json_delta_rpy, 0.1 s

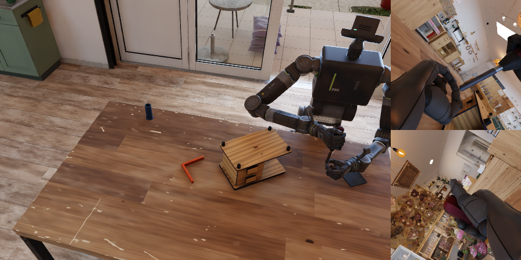R 478 -7 1123, 6 96 27, 99 -9 10, 0, tips 65 97 78, 21 35 82, 6 29 70, -11 28 66, -27 40 73. L 479 -67 926, -1 -99 17, -100 0 -3, 0, tips 19 -41 105, 20 -53 106, 7 -45 62, -10 -43 56, -22 -42 51. Base. Camera 1574 -375 2065, -70 -20 -69, -27 96 -1

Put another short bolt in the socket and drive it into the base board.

{"left": {"position": {"x": -0.1, "y": -0.1, "z": 1.7}}}
